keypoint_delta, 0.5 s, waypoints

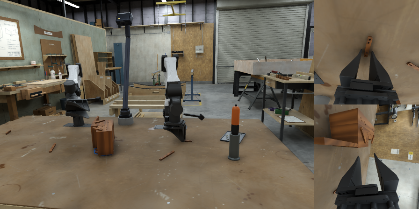R -359 269 1084, 48 35 -80, 27 -93 -25, 40. L 119 407 1046, 0 100 0, -32 0 -95, 26. Camera 419, -1 21 98, 100 3 0

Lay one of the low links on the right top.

R500500500 L500500500509500525492500475
